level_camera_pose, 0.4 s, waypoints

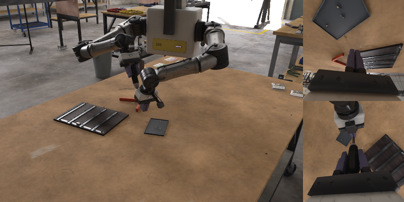R -80 466 1287, 29 79 -53, -88 -1 -48, 27. L -25 598 1187, -14 96 26, -87 0 -49, 2. Base. Camera 705, 1 43 90, 100 -2 0
R480616572529579447412499452027 L494649547486596526413500451002 B500500500

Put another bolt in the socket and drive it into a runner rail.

R480617572529580447413500451000 L493648547486595526413500451000
